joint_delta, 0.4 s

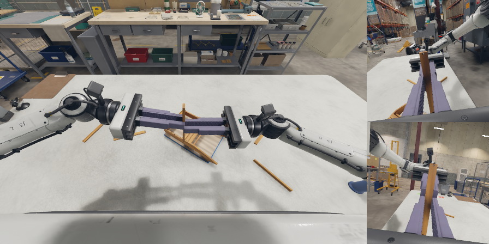R joints 38 58 -60 117 -25 38 -96, 364 -12 287, 0 100 0, 100 0 0, 16. L joints 52 61 -63 123 -44 36 -67, 364 10 308, 0 -98 -21, -100 0 0, 16. Torso joints 384. Base. Head 0 52. Camera 145 0 586, 62 0 -79, 0 -100 0

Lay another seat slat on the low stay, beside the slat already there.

R500499501500500498500496 L501498499500498499502514 E500501
